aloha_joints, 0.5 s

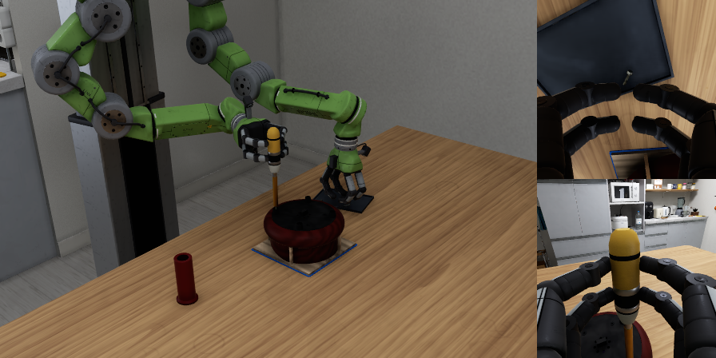R joints -54 -48 75 60 -58 -103 -144, 462 -98 258, 85 -53 0, -53 -85 -1, 22, tips 18 -20 145, 18 18 145, -18 19 144, -18 -19 145. L joints -5 -3 51 45 42 -115 -156, 519 140 29, -3 -7 -100, 94 -33 0, 10, tips 18 13 130, 18 -13 130, -18 -14 130, -18 14 130. Torso joints 732. Base. Camera 1258 -1321 883, -50 75 -43, 84 54 -4
[-0.087, -0.055, 0.882, 0.786, 0.738, -1.999, -2.726, 0.08, 0.018, 0.013, 0.130, 0.018, -0.013, 0.130, -0.018, -0.014, 0.130, -0.018, 0.014, 0.130, -0.941, -0.845, 1.312, 1.047, -1.004, -1.799, -2.508, 0.18, 0.018, -0.020, 0.145, 0.018, 0.018, 0.145, -0.018, 0.019, 0.144, -0.018, -0.019, 0.145, 0.732, 0.000, 0.000, 0.000]

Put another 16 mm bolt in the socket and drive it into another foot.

[-0.087, -0.055, 0.882, 0.787, 0.738, -1.999, -2.727, 0.08, 0.018, 0.013, 0.130, 0.018, -0.013, 0.130, -0.018, -0.014, 0.130, -0.018, 0.014, 0.130, -0.947, -0.848, 1.309, 1.049, -1.000, -1.808, -2.500, 0.06, 0.018, 0.006, 0.132, 0.018, -0.019, 0.123, -0.018, -0.019, 0.123, -0.018, 0.020, 0.120, 0.732, 0.000, 0.000, 0.000]
